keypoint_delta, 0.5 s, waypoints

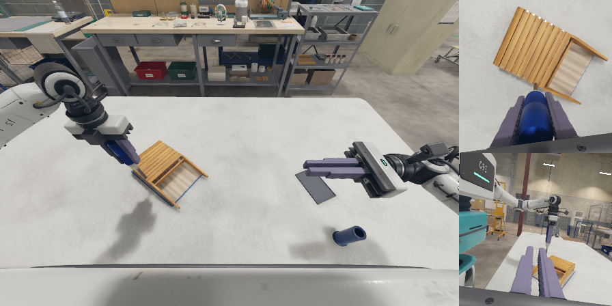R 193 307 194, -100 0 0, 0 0 100, 10. L -331 411 295, 0 100 0, 100 0 0, 37. Base. Head 0 52. Camera 611, 0 79 62, 100 0 0

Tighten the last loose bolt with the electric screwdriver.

R500500500500500495500500504 L500501500463500500536500500 B500500500 E500501
